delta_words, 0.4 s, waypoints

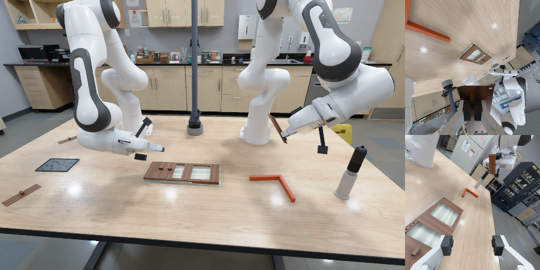R -161 368 601, 98 19 -2, 10 -58 -81, 55. L 274 288 558, -73 65 21, -59 -44 -68, 5. Camera 532, -1 46 89, 100 1 0

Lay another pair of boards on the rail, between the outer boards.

R right 15 up 6 near 5 tipaway 5 cw 5 tipright 11 L left 146 down 7 away 24 tipaway 5 ccw 6 tipleft 16 close 5
